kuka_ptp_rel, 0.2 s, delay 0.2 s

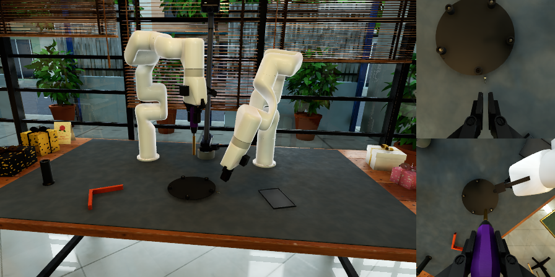R joints 21 3 21 96 -1 81 -93, 430 -7 332, -1 0 -100, 71 70 -1, 29. L joints -37 9 58 138 20 39 -111, 433 127 92, -12 -32 -94, -90 44 -4, 8. Camera 1378 136 528, -95 -9 -29, -10 100 2

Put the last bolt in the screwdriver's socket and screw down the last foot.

R: GRIP(0.4)
L: PTP_REL {A1 7.84, A2 2.11, A3 -4.63, A4 -1.47, A5 -14.76, A6 0.76, A7 14.16}
L: GRIP(9.0)
